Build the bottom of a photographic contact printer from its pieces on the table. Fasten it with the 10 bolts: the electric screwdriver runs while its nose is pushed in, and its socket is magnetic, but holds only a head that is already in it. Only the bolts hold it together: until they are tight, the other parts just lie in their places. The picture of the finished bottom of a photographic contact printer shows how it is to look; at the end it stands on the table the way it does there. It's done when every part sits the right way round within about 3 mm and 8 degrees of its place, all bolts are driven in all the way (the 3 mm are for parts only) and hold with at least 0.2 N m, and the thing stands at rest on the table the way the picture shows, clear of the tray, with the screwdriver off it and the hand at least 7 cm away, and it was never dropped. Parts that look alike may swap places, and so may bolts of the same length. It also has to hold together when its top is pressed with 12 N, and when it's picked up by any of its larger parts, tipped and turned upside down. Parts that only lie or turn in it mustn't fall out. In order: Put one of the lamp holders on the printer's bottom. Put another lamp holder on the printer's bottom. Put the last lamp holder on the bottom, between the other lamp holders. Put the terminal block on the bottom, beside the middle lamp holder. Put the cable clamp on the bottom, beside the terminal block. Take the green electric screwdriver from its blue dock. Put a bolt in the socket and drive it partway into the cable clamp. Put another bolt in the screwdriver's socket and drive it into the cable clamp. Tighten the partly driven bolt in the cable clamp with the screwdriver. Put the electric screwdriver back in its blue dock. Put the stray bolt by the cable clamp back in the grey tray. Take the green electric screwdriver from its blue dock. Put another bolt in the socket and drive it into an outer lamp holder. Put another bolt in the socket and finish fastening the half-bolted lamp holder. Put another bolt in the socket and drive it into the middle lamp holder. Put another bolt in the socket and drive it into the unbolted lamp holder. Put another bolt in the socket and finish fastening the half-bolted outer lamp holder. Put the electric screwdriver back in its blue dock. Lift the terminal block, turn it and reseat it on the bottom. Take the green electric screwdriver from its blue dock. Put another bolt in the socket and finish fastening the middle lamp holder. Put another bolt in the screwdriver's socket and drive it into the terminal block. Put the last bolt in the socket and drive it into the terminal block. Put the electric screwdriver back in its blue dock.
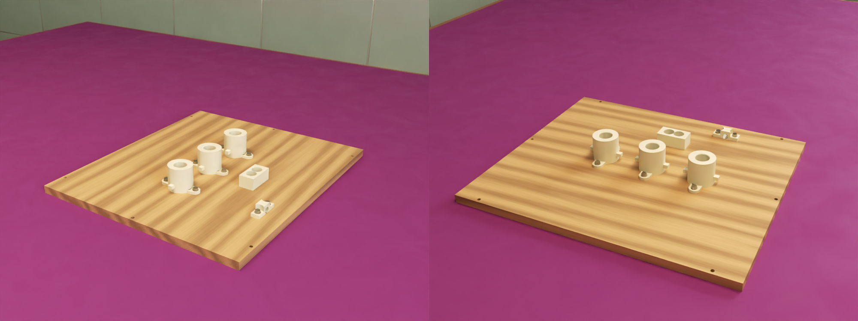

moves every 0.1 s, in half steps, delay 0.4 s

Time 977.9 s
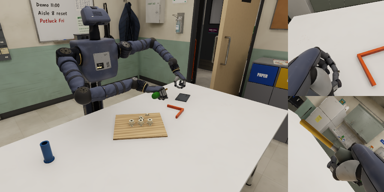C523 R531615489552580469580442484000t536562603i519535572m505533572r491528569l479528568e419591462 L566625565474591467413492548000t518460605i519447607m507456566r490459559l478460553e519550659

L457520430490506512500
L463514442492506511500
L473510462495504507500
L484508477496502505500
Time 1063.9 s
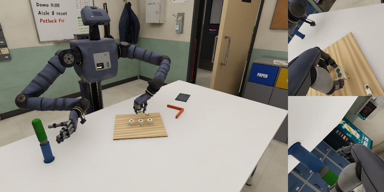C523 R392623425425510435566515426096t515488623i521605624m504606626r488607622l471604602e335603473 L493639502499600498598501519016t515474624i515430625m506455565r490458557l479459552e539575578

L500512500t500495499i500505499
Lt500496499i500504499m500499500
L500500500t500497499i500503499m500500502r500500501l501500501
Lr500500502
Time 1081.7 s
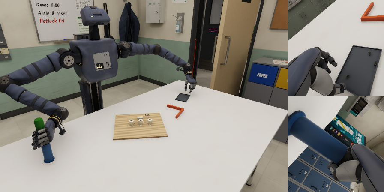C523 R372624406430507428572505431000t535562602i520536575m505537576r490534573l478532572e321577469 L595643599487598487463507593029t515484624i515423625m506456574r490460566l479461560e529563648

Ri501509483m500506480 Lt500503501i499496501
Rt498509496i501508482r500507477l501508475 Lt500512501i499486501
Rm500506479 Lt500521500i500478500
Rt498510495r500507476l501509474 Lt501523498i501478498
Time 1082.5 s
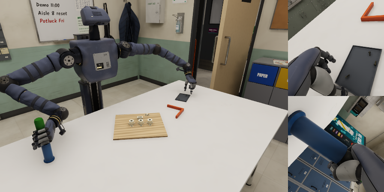C523 R372624406430507428572505431000t535562604i520536575m506536575r491532572l479530571e321577469 L596643599487598487463507593056t515500625i515403626m506456574r490460566l479461560e529563648

Rt497510493r499509476l500510475
Ri501508481m500507478r500509475
Rt497510493
hold
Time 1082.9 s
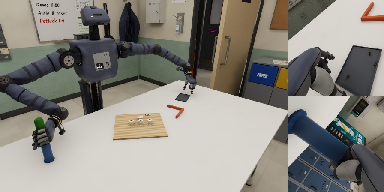C523 R372624406430506428572506431000t535564603i519535574m506534574r491530571l479529569e321577469 L596643599487598487463507593071t515512623i515396624m506456574r490460566l479461560e529563648

Rt497510493m500507478
Ri501508481l501511475
hold
hold
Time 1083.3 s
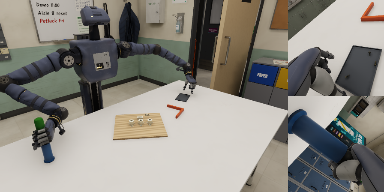C523 R372624406430506428572507431000t535565602i519535573m506534573r491530571l479529569e321577469 L595643599487598487463507593072t515512623i515394624m506456574r490460566l479461560e529563648

Ri501508481m499507478
Rt496510493
hold
Rm499507477
hold
Rr499509476
Ri501508480
Rl500510475
hold
hold
Rl499510475
Rt496510494
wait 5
Rm499508478
hold
hold
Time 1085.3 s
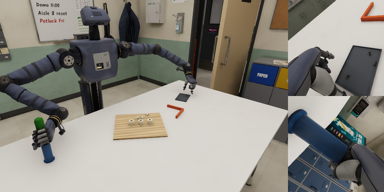C523 R372624406430506428572507431000t535565602i519534573m505533573r491529570l479528569e321577469 L595643599487598487463507593072t515512623i515394624m506456574r490460566l479461560e529563648

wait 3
Rt497510493
hold
hold
Rm500508478r499510476
Rt497509494
Re505504497
Rt498509494e509496491
Re512492485
Re512490485
Ri501509481e512490485
Re513492486
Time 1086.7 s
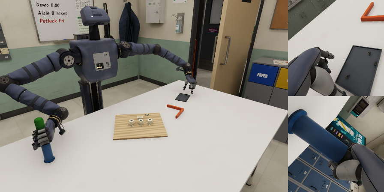C523 R372624406430506428572506431000t535565602i519534573m506533573r491529570l479528569e321576468 L595643599487598487463507593072t515512623i515394624m506456574r490460566l479461560e529563648

Re511494487
Rt498509495m499508479e511494487
Rl500511476 Le503496496
Re512494489
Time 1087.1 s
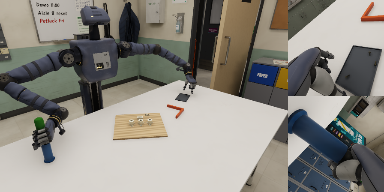C523 R372624406430506428572506431000t536565602i520534573m506533573r491529570l479528569e323573465 L596643599487598487463507593072t515512623i515394624m506456574r490460566l479461560e529563648

hold
Re510496488
Le502494499
Rt497509494r500510476e514494488
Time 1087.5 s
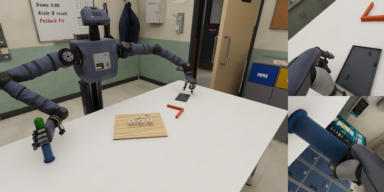C523 R372624406430506428572506431000t537565602i520534573m506533573r491529570l479528569e325570463 L596643599487598487463507593072t515512623i515394624m506456574r490460566l479461560e529562648

hold
Re514494488
Ri501509482r499510476l499511476
Re517492485
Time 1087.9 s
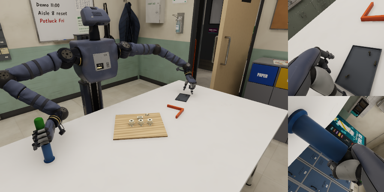C523 R372624406430506429572506431000t537565602i520534573m506533573r491529570l479528568e326568461 L595643600487598488463507593072t515512623i515394624m506456574r490460566l479461560e529562648

Rm499508479
Re519490485
Re521486484
hold
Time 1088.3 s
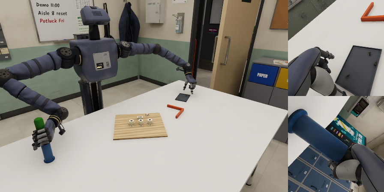C523 R372624406430506429572506430000t537565602i520534573m506533573r491529570l479528568e328566460 L596643599487598487463507593072t515512623i515394624m506456574r490460566l479461560e529562647

hold
hold
hold
hold
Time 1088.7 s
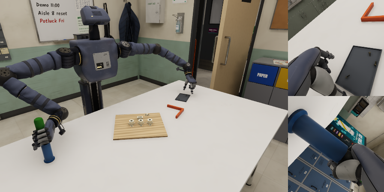C523 R372624406430506429572506430000t537565602i520534573m505533573r491529570l479527568e330563457 L596643599487598487463507593072t515512623i515394624m506456574r490460566l479461560e529562647

hold
hold
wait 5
Rm499508480
hold
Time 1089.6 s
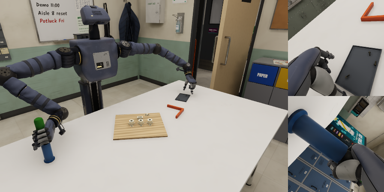C523 R372624406430506429572506430000t537565602i520534573m505533573r491529570l479527568e330563457 L596643599487598487463507593072t515512623i515394624m506456574r490460566l479461560e529562647

hold
Ri500509483
Rl499511477
R512498505t497508495 L503502501t500489502i500506502
R513492507 L504502500500502500500t500484501i499511502
R513484507 L505500497t500486499i500512501
R515474508i501509483 Lt500490494i500511497
R514460511l500512478 Lt500490487i500510491
R514444511 Lt501490485i501513483
R513428507 Lt501490488i501511485
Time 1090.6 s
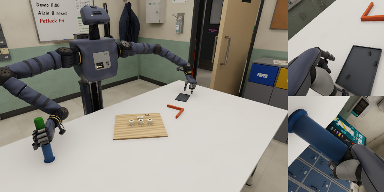C523 R372624406430506429572506430000t537565602i519534573m505533573r491529570l479527568e330563457 L596643599487598488464507593054t515499625i515404626m506456574r490460566l479461560e529562647

R512416505 Lt501488494i501509492
R511408503 Lt501490498i501510498
R510404506e461488538 Lt501489499i501512500
R516408505500498491500 Lt501493500i502512500
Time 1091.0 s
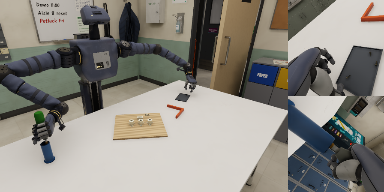C523 R373615407430505429572507431000t537565602i519534573m505533573r491529570l479527568e327561459 L596643599487598488464507593032t516486610i516421612m506456574r490460566l479461560e529562646

R528420501500496491500r498510477 Li501505500
R538438496500492491500 Lt500496500i500504500
R559458492500486491500 Lt500501499i500502499
R577474487500482491500 Lt500497497i501510496m500500498r500500498l500500498
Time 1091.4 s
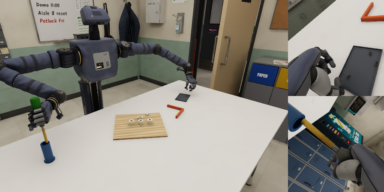C523 R374597408431505428572506431000t537565602i519534572m505533573r491529570l479527568e319557466 L596643599487598488464507593012t517472606i517434608m506456574r490460566l479461560e529562646

R590486487499478489500 L501502502t501488493i503517491m500500497r500500497
R596494489499476489500 Lt502481490i504519488m500500497r500500497l500500497
R596496490499476489500r499510477e550498458 Lt500504503i498492504m500500502r500500502l500500501
R595498491501478488500t497507496i501510484l499511479 Lt500504504i498490505r500500502
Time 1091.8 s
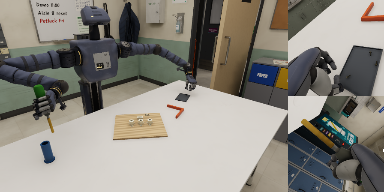C523 R384586406437508423577502437000t537565602i519534572m505533573r491529570l479527568e319556466 L596643599487598488464507593006t517469606i518440607m506456574r490460566l479461560e529563647

R593498497502478487500 Lr500500502
R594502503505478488500 Lr500500501
R595498514507478487500m500508481e554496470
R594498521510480488500
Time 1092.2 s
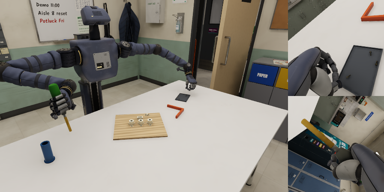C523 R405585403451511414587495450000t537565602i519534572m505533573r491529570l479527568e329557458 L596643599487598488464507593000t518463604i519447605m507456573r490460564l479461558e529562647

R593500524511480487500
R593504526511480487500
R593504526511480486500e560500478
R593504526511482487500l499512479 Le500506500
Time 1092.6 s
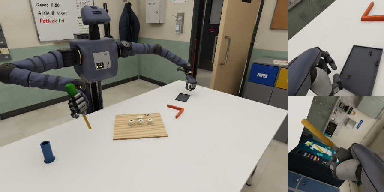C523 R426585404466518408592489464000t537565602i519534573m506533573r491529570l479527568e341557450 L596643599487598488464507593002t518466606i519440608m507456574r490460566l479460559e529562646

R591502527511482487500e560502485
R589502533513482486500m499508481
R579512540516484487500
R578506545517484485500e554504492
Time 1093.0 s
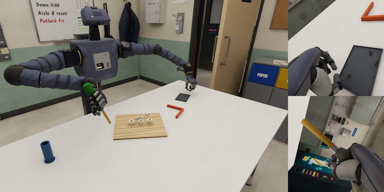C523 R446587409481527406595482476000t537565602i519534573m506533573r491529570l479527568e354558445 L596643599487598488464507593002t518466606i519440608m507456574r490460566l479460559e529563647

R573512554518484486500l499512480 Le504496495
R571512558519486488500e553510497
R572512560520486487500
R571522558520486487500
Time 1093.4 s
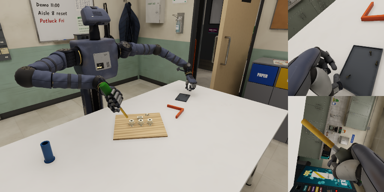C523 R466589416495537407596475485000t537565602i519534573m505533573r491529570l479527568e367559442 L596643599487598488464507593002t518466606i519440608m507456574r490460566l479460559e529563647

R573516559519486485500e556516505
R574518561520486487500
R573518563520486487500
R570518565522488486500e557524513
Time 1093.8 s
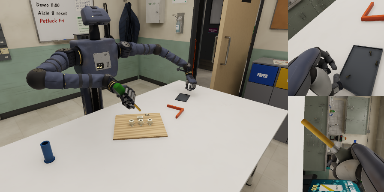C523 R482593428509549413594467491000t537565602i519534573m505533573r491529570l479527568e380561441 L596643599487598488464507593002t518466606i519440608m507456574r490460566l479460559e529562647

R566520567524488485500
R561522570525488487500m499509481
R555526575528488488500e549530520
R553526581529490487500
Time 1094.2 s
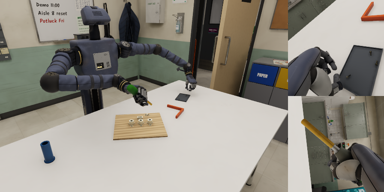C523 R498598442522559422591459495000t537565602i519534573m505533573r491529570l479527568e392566443 L596643599487598488464507593002t518466606i519440608m507456574r490460566l479460559e529562647

R553528585529490487500
R554528587529490487500e548536531
R553526585529490487500
R550526582528492488500
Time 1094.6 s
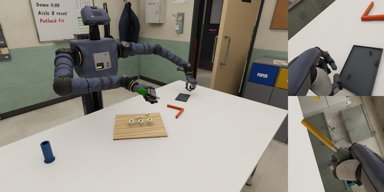C523 R512603457534569437587451493000t537565602i519534573m505533573r491529570l479527568e403572447 L596643599487598488464507593002t518466606i519440608m507456574r490460566l479460559e529562647

R544524576527492491500e539534536
R538516564520494492500
R527512547514496493500t497506496
R516508530509496495500
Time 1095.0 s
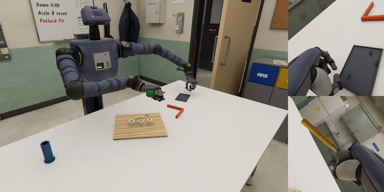C523 R524610476545577455583445488000t537565602i519534573m505533573r491529570l479527568e414581454 L596643599487598488464507593002t518466606i519440608m507456574r490460566l479460559e529562647

hold
Rm500509482
hold
R498498501501500502500
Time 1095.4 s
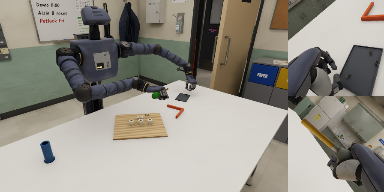C523 R532615489551580468580442483000t537565602i519534573m505533573r491529570l479527568e421588461 L596643599487598488464507593002t518466606i519440608m507456574r490460566l479460559e529562647

Rr499511477
hold
hold
hold
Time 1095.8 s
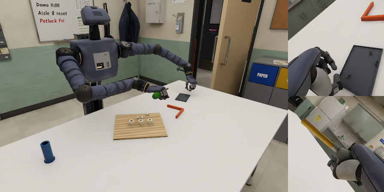C523 R532615490552580469580442484000t537566601i519534573m506533573r491529570l479527568e421589462 L596643599487598488464507593002t518466606i519440608m507456574r490460566l479460559e529562647

hold
Rm499509482
hold
hold
Rl498512481
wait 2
Rl499511480 L497506499
L491518496
Rt498505497 L486532494
L483544493
L486546494500498500500
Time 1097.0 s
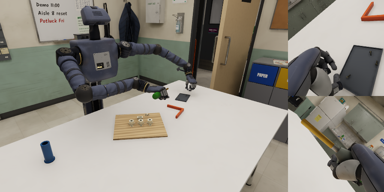C523 R532615490551580469580442483000t537566601i519534573m505533573r491529570l479528568e421589462 L596643599487598488464507593002t518466606i519440608m507456574r490460566l479460559e529562647

L491540496
L496526500
L497514499
L498506501
